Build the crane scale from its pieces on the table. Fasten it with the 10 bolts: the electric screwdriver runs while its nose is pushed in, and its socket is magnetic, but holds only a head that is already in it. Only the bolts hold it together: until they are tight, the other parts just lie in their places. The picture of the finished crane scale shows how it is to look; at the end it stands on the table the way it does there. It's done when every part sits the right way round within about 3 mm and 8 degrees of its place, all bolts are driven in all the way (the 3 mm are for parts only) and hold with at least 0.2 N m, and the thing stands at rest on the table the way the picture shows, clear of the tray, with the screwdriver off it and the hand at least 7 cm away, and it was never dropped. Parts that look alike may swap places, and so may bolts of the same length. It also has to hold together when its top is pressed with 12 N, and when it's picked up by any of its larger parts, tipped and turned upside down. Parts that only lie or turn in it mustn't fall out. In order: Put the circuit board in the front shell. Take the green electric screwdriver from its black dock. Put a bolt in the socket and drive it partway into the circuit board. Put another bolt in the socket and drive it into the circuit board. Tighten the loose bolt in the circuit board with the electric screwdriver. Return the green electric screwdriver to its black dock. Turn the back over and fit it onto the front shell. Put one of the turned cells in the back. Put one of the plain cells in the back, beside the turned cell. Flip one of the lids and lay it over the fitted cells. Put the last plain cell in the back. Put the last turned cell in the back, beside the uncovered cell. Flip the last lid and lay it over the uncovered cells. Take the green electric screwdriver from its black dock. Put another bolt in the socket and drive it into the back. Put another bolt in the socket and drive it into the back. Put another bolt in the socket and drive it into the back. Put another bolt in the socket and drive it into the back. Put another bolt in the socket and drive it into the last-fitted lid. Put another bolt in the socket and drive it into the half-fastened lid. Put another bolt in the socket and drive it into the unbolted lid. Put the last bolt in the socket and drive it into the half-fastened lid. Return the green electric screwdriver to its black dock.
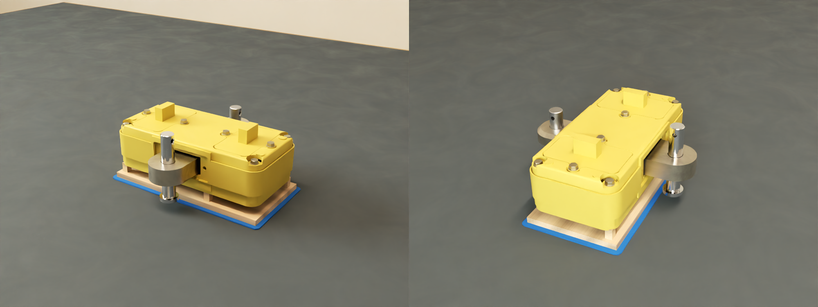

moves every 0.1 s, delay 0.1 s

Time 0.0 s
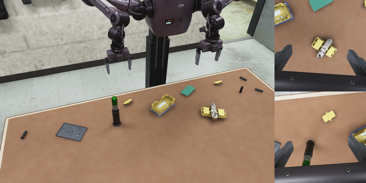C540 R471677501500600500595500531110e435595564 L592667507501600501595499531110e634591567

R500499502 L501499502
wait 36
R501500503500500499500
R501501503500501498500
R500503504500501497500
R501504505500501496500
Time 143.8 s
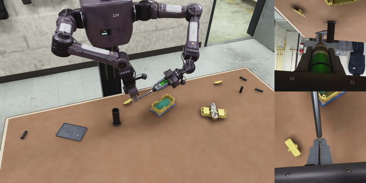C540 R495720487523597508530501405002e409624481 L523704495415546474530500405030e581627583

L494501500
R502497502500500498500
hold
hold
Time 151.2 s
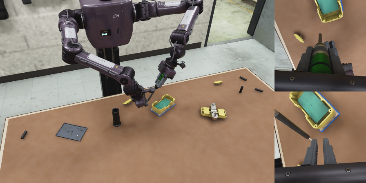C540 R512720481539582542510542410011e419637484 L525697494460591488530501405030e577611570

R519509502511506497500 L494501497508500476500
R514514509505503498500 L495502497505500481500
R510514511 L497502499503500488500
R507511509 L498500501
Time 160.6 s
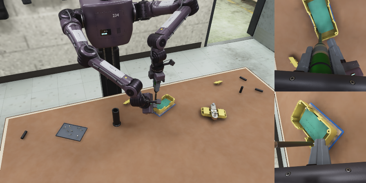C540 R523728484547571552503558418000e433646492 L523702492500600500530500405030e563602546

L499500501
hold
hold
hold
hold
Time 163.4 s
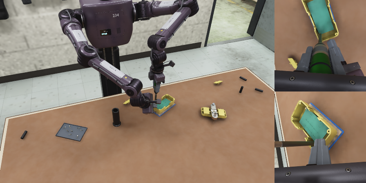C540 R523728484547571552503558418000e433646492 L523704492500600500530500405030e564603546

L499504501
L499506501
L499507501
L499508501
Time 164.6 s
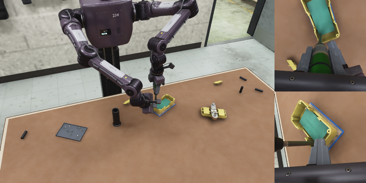C540 R523728484547571552503558418000e434646492 L523707492500600500530501405030e563605545

L500503501
hold
L499503502
hold
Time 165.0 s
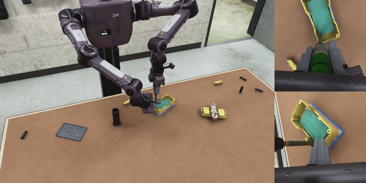C540 R523728484547571552503558418000e434646492 L523707492499600501530501405030e564605545

L499503502
hold
L499503501
hold
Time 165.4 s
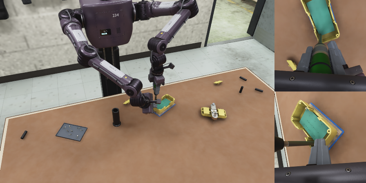C540 R523728484547571552503558418000e434646492 L523708492500600500530500405030e564605545

L499503501
hold
L499504501
hold
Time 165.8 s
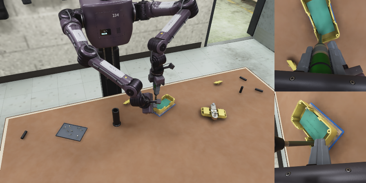C540 R523728484547571552503558418000e434646492 L523708492500600500530501405030e563605545

hold
hold
hold
hold
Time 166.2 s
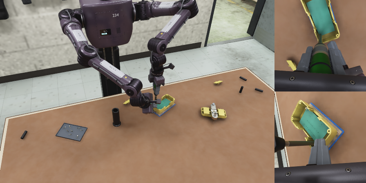C540 R523728484547571552503558418000e434646492 L523708492500600501530501405030e563605545

hold
hold
hold
hold
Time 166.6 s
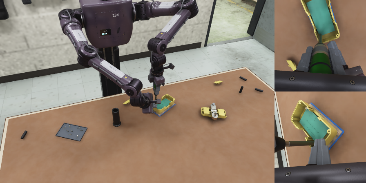C540 R523728484547571552503558418000e434646492 L523708492500600501530501405030e563605545

hold
L499503501
hold
L499504502
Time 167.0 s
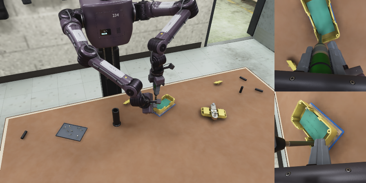C540 R523728484547571552503558418000e434646492 L523708492500600501530501405030e563605545

hold
hold
hold
hold
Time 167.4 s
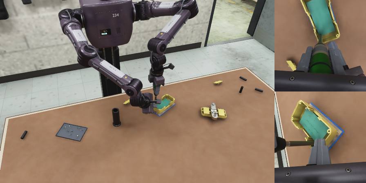C540 R523728484547571552503558418000e434646492 L523708492500600500530500405030e564606545

L499504502
hold
hold
R498501501 L499504501
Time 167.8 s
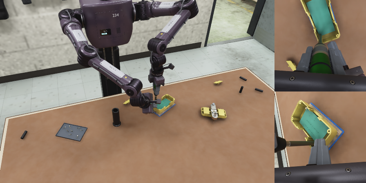C540 R523728484547571552503558418000e434646492 L523708492500600500530500405030e564606545

R498504501
R499504501
R499503501
R498503501 L499504502
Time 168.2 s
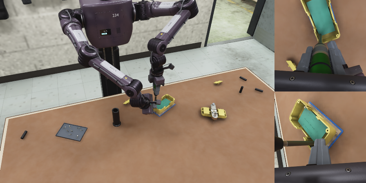C540 R523730484547571552503558419000e434646492 L523709492500600500531501405029e563606545

R498503501
R499502502
R499502502
R498502501
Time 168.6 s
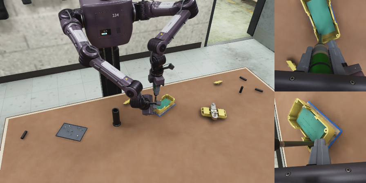C540 R523731484547571552503558418000e435647493 L523709492500600500530500405029e563606545

R498502501
hold
hold
hold
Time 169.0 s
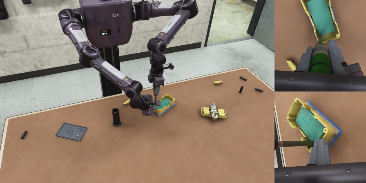C540 R523732484547571552503558418000e435647493 L523709492500600500530500405029e563606545

hold
hold
hold
hold
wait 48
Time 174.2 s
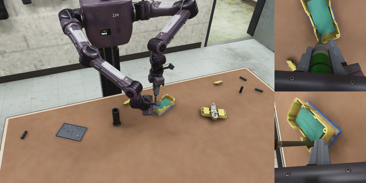C540 R523732484547571552503558418000e435647493 L523709492500600500530500405029e563606545

hold
L500500502
L500495502
L500489502
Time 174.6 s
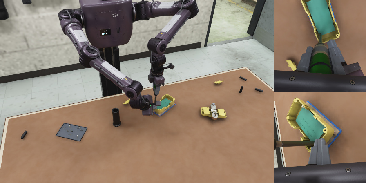C540 R523732484547571552503558419000e435647493 L523708492500600500530500405029e564606545

L500484501
R498500502500501500500 L502477502
L506477503e500488507
L516484507
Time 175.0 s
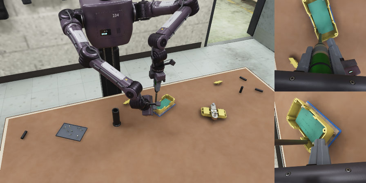C540 R523732484548571552503558419000e435648493 L524701493500600500530500405029e564603547

L525493510
R499497502 L531498512
R499493502 L532500512
R498486503 L532499511
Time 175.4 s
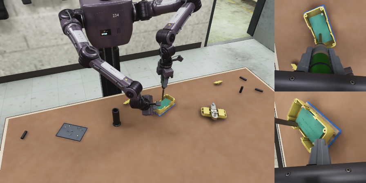C540 R523731484548571552503558419000e434647493 L536698497499600500530501405029e569602556

R499483503 L530499509e507501515
R509484510 L522503508
R518489517 L514507506500500499500
R519502519 L506511504
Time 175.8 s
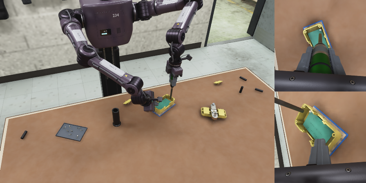C540 R527725486548571552503558419000e433645491 L548700500499600500530500405029e573603564

R514514517 L501510502
R509516513 L498505500
R505512509
R501506506
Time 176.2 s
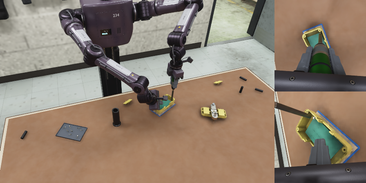C540 R533730492547571552503558419000e440647496 L549704501500600500530500405029e574605564

hold
R498499501
L499499501
hold
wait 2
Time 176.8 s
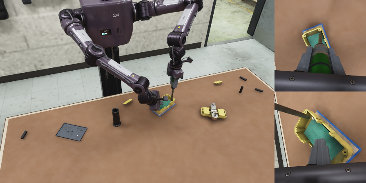C540 R534732493548571552503558419000e441648498 L549703501500600500530500405029e574605564

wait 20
L499498501
hold
hold
hold
L499501501
L499505500
L499504500
hold
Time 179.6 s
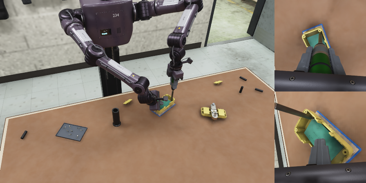C540 R534732493548571552503558419000e441648498 L549705501500600501530501405029e574605564

hold
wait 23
L499499501
L499501501
L499502501e501506497
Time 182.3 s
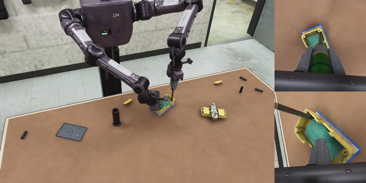C540 R534732493548571552503558419000e441648498 L549706501500600500530500405029e574605563

L499502501
L499503501
R498499502 L498503501
L498503501
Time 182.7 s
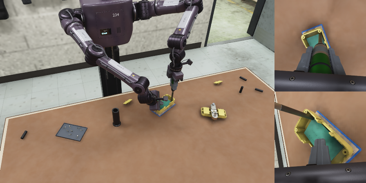C540 R534732493548571552503558419000e441648498 L549707501500600500530500405029e574607563

L499504501
L499505501
hold
hold
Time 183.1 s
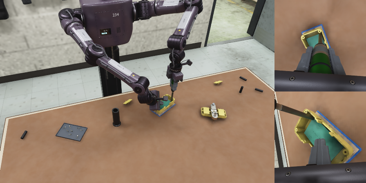C540 R534732493548571552503558419000e442648498 L549708501500600500530500405029e574608563

hold
hold
hold
hold
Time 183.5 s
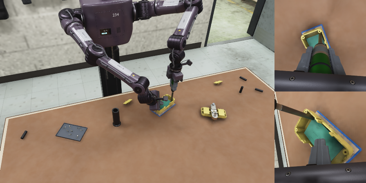C540 R534732493548571552503558419000e442648498 L549708501500600501530501405029e574608563

hold
L498503501
hold
R498500501 L499503501
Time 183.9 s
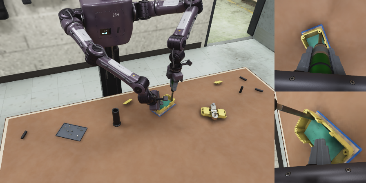C540 R534732493548571552503558419000e442648498 L549708501500600501530501405029e574608563

R498502501 L499503501
R499503502
R499503502
R498503500
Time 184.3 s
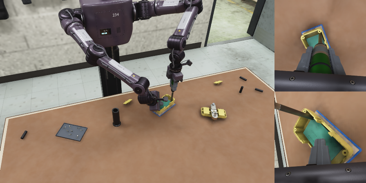C540 R534733493548571552503558419000e442649499 L549708501500600501530501405029e574608562

R498502500
R498502501 L498503501
R499501501e504501502
R499501501
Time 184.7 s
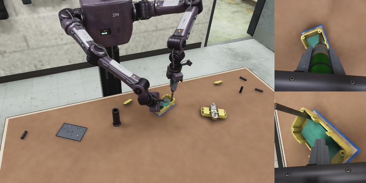C540 R534735493548571552503558419000e443649500 L549708501500600501530501405029e574608562

R499501501
R499501501500500500500
hold
hold
